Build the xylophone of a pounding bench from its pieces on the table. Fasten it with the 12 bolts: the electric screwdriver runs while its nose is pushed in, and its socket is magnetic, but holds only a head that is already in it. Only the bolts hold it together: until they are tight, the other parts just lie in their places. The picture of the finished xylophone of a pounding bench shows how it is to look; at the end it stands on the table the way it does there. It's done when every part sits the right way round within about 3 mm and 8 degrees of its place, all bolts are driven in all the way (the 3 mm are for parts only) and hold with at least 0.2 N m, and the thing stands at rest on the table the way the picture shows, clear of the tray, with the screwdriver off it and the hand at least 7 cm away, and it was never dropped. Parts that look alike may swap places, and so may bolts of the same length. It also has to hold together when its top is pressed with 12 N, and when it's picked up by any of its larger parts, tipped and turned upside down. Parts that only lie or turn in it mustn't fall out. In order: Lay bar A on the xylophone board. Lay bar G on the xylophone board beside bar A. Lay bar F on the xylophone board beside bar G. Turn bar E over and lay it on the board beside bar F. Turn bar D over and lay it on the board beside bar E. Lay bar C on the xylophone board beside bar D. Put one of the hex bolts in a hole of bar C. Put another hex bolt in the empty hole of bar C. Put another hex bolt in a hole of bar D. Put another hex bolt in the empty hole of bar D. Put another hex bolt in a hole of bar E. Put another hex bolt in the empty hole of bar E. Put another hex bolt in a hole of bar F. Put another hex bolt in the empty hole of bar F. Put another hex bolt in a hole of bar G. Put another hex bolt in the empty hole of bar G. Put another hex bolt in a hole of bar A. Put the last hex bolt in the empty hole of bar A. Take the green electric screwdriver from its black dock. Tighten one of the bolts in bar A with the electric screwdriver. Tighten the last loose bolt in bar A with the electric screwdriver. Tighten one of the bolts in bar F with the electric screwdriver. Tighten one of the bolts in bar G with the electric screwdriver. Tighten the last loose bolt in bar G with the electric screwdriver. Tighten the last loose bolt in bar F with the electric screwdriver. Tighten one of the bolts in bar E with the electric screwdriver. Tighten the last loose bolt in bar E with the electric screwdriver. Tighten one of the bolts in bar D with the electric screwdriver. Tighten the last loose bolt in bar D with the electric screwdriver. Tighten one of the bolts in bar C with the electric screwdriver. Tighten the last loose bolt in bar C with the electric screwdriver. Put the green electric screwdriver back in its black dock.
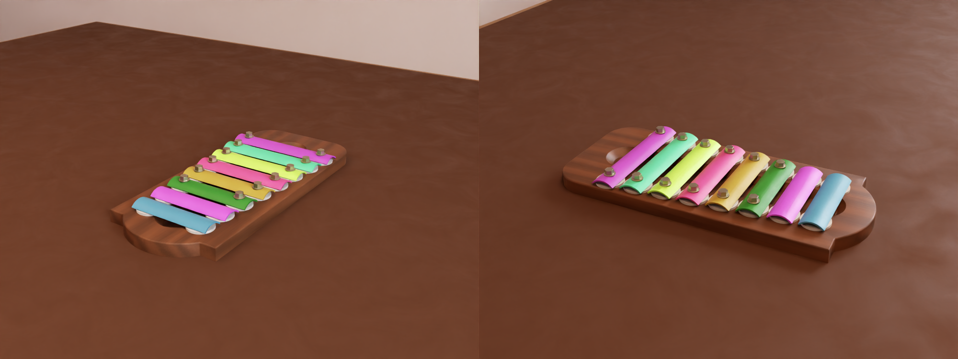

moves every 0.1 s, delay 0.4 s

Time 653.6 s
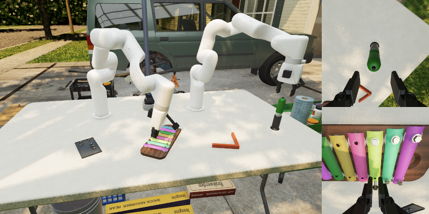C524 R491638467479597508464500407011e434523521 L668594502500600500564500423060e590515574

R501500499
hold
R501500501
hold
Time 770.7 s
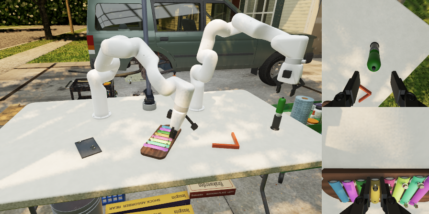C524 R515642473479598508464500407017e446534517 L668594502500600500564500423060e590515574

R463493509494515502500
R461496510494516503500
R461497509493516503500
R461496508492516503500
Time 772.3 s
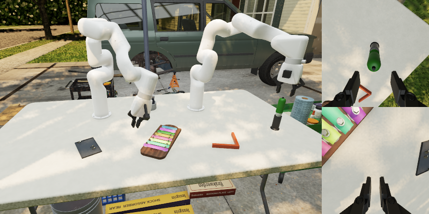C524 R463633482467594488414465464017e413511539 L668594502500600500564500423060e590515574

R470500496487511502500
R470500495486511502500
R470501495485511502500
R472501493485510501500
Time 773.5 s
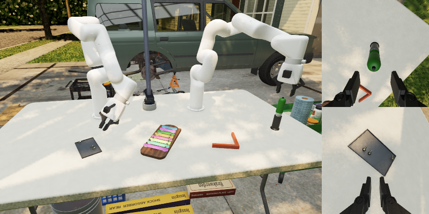C524 R421633477448573456415461535017e398509548 L668594502500600500564500423060e590515574

R472505491483505500500
R474510493484505500500
R483513494487503500500
R491513496492502500500
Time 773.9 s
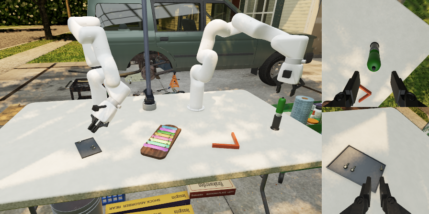C524 R408634473443561445420472553017e399509547 L668594502500600500564500423060e590515574

R498511498
hold
hold
R500500500
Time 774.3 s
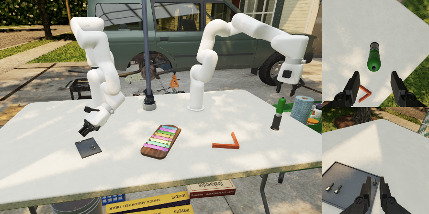C524 R397638470439547437424486563017e408511537 L668594502500600500564500423060e590515574

hold
hold
hold
hold
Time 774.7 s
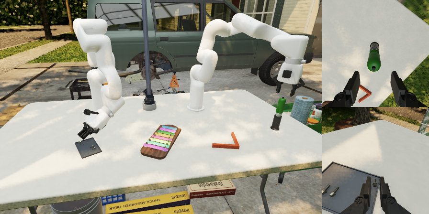C524 R397641469438546436424488564017e412512532 L668594502500600500564500423060e590515573

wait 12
R498503498
R496507497500499500500
R495509497
R496508497
R496506497e509504494
R497503497
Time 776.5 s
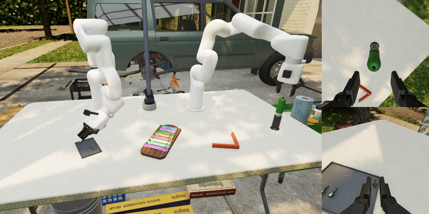C524 R396642469438546436424487564017e412512531 L668594502500600500564500423060e590515574

R499500498
hold
hold
R500500500500500500483
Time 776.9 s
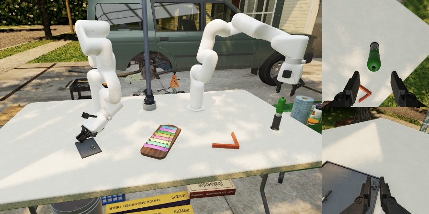C524 R394645467439546436424487564017e416514527 L668594502500600500564500423060e590515574

hold
hold
hold
hold
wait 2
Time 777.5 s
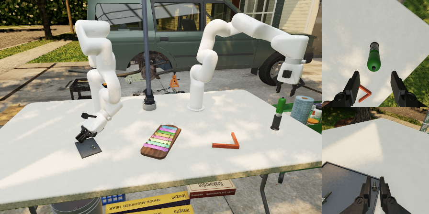C524 R394645467439546436424487564017e416514527 L668594502500600500564500423060e590515574

hold
hold
hold
hold
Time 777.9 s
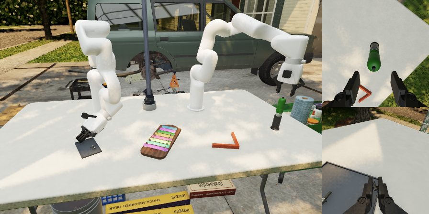C524 R394645467439546436424487564010e416514527 L668594502500600500564500423060e590515574

hold
hold
hold
R500500500500500500514
R500500500500500500507
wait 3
R502498501
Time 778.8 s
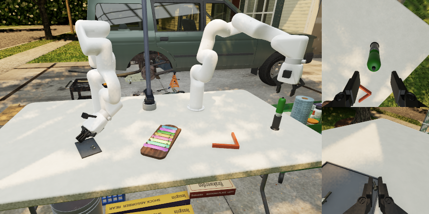C524 R394645467439546436424487564012e416514527 L668594502500600500564500423060e590515574

R503495503
R505493504
R504493504
R503492503
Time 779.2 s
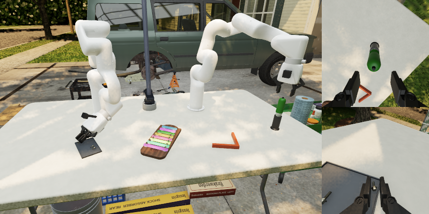C524 R394645467439546436424487564017e416514527 L668594502500600500564500423060e590515574

R502494503
hold
R500499501
hold
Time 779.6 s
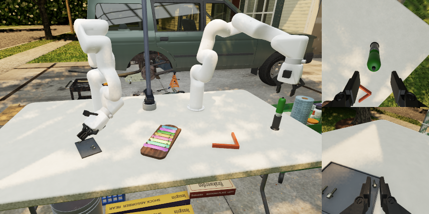C524 R396642469439546436424487564017e414513531 L668594502500600500564500423060e590515574

hold
hold
hold
hold
hold
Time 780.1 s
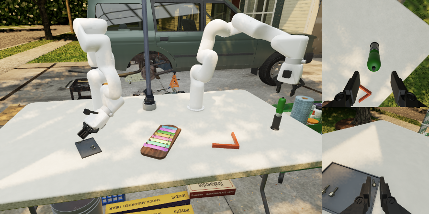C524 R396640469439546436424487564017e412512533 L668594502500600500564500423060e590515574

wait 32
R500501499500499500500
R499502499500496500500
R498504499500493500500
R497506499500490500500
R497507498500490500500
R496508498500492500500
R497507496
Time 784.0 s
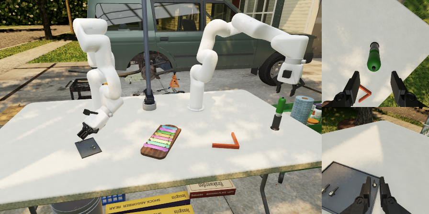C524 R396641469441546433421487560017e412512533 L668594502500600500564500423060e590515573

R497504496
R498501496
R498501498
hold
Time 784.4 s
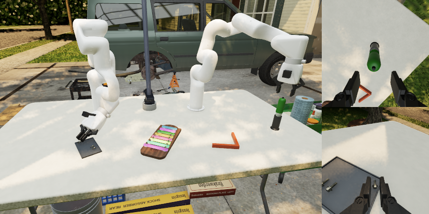C524 R394644468450546426414487550017e413513530 L668594502500600500564500423060e590515574

R500501499500499500483
hold
hold
hold
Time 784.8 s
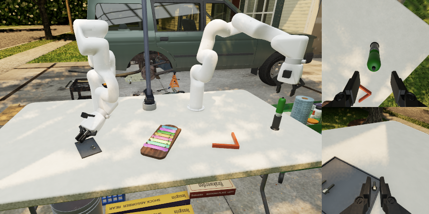C524 R394645467450545426414487550017e414513528 L668594502500600500564500423060e590515573

hold
hold
hold
hold
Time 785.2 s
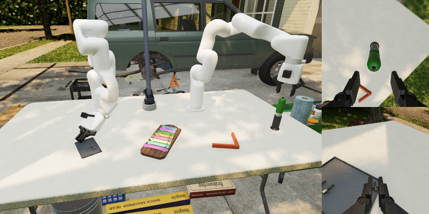C524 R393645467450545426414487550011e413513528 L668594502500600500564500423060e590515574

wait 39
R501498500
R501492500
R505485501501499501500
R513480502504498503500
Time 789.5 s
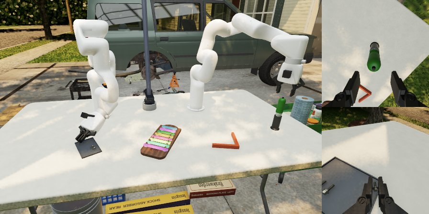C524 R394645467450545426414487550011e414513528 L668594502500600500564500423060e590515573

R522480503507496507500
R532484504509494510500
R538490506511492511500
R541495504513492511500
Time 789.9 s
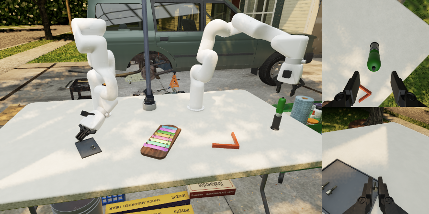C524 R395641467451546426414486549011e409511534 L668594502500600500564500423060e590515574

R540498504513492511500
R539499505513492510500
R539499505514491509500
R538499503515491508500
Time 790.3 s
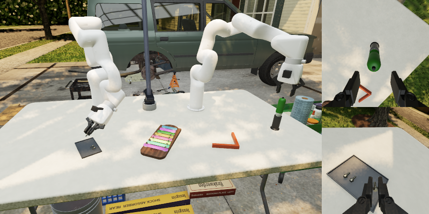C524 R407634469451549428413469538011e402510544 L668594502500600500564500423060e590515574

R535499503515492507500
R535498504515492507500
R535499505515491507500
R533501505515491505500
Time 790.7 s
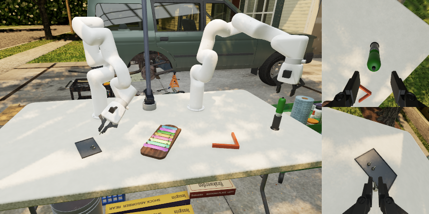C524 R425633471452556432415450518011e406510543 L668594502500600500564500423060e590515573

R534501504515490504500
R533500504516490504500
R530500504516491504500
R531500504515491503500
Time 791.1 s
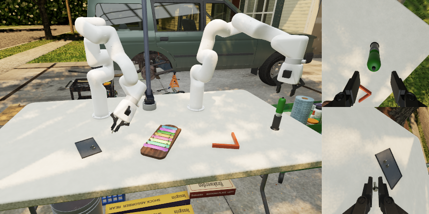C524 R440633472454565440421439494011e410510541 L668594502500600500564500423060e590515573

R531501504516490502500
R530501504516490501500
R528501503515491500500
R527502503515491500500
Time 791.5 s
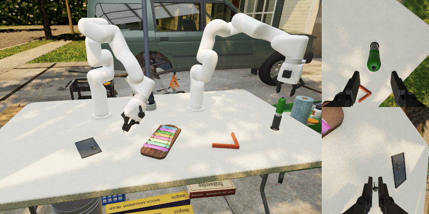C524 R455633474458576451428439468011e414511539 L668594502500600500564500423060e590515573

R528502503516490499500
R528502504516490499500
R527501505516490498500
R526502505516490497500
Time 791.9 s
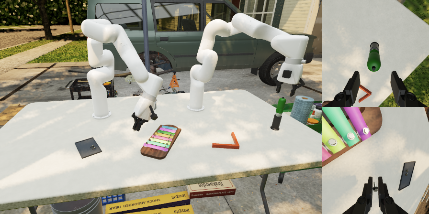C524 R468634476462585464436448444011e419513536 L668594502500600500564500423060e590515573

R527502505516490497500
R527502505516490497500
R527502505515490496500
R524505504514491495500
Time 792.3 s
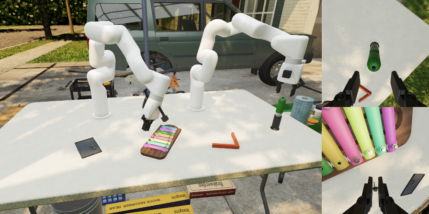C524 R481634478468593480445465424011e424516531 L668594502500600500564500423060e590515573

R519507503512493496500
R511508501507496497500
R505507501503498498500
hold
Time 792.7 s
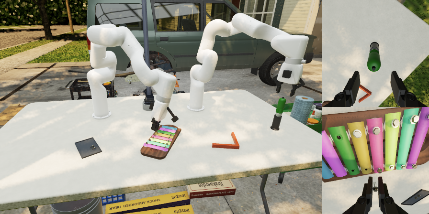C524 R493635480475597498457487411011e429519525 L668594502500600500564500423060e590515573

hold
hold
hold
hold
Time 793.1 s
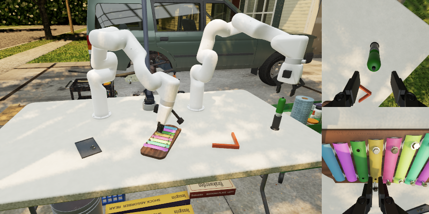C524 R498638481479597508463500407011e432523520 L668594502500600500564500423060e590515573

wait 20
R499501500500500499500
R498503499499500495500
R498503499498500494500
R498503501
R500502501
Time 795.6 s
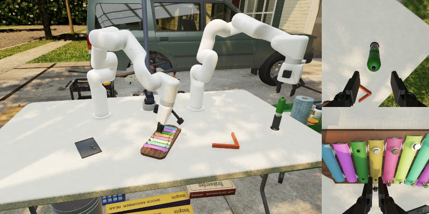C524 R498639481479598508463500407011e432522521 L668594502500600500564500423060e590515573

hold
hold
hold
hold
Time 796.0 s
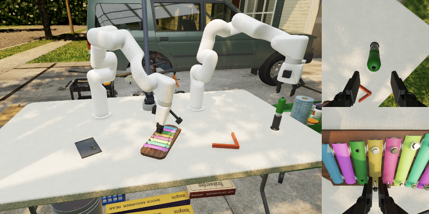C524 R498640480485599506463500407011e430521522 L668594502500600500564500423060e590515574

hold
R499502500
hold
R499501499
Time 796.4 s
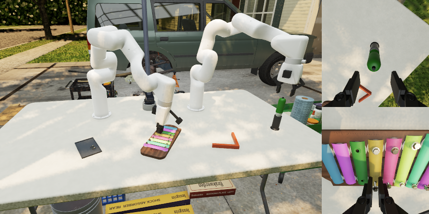C524 R498640481485599506463500407011e430521522 L668594502500600500564500423060e590515573

R500502498
R500502499
R500501501
hold
R500501501
hold
R500502500
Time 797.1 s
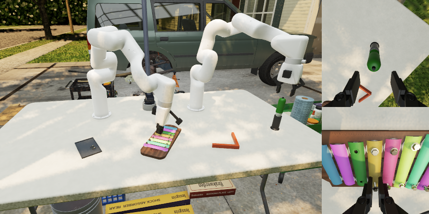C524 R498641480485599506463500407011e430521521 L668594502500600500564500423060e590515573

R500502500
R500503499
hold
hold
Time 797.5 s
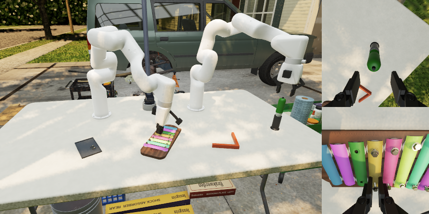C524 R498641480485599506463500407011e430521521 L668594502500600500564500423060e590515573

hold
hold
hold
hold
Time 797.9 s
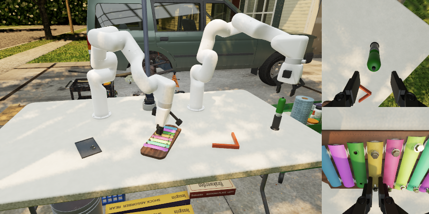C524 R498642480485599506464500407011e430522521 L668594502500600500564500423060e590515573

hold
hold
hold
hold
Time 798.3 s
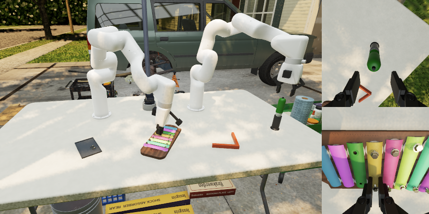C524 R498642480485599506463500407011e430522521 L668594502500600500564500423060e590515573

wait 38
R500500501
hold
R500500500500500500514
R500500500500500500506
hold
hold
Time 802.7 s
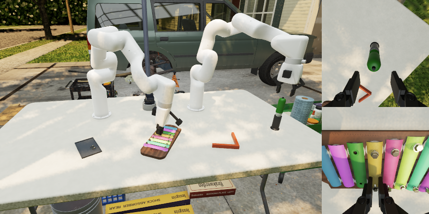C524 R498642480485599506463500407011e430522521 L668594502500600500564500423060e590515573

hold
hold
R500498500
R499493500
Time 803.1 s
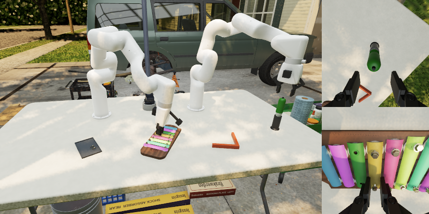C524 R498642480485599506463500407016e430522521 L668594502500600500564500423060e590515573

R497488500499501501500
R493487499498504502500
R489489498496508503500
R483491495493512505500
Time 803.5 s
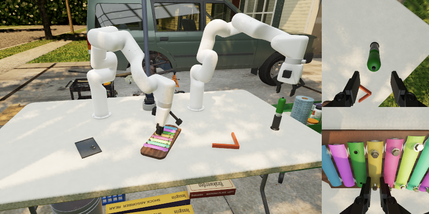C524 R498641480485599506463500407017e430522521 L668594502500600500564500423060e590515573

R479494495492514506500
R478497493492515506500
R479497492491515505500
R479498494491515505500
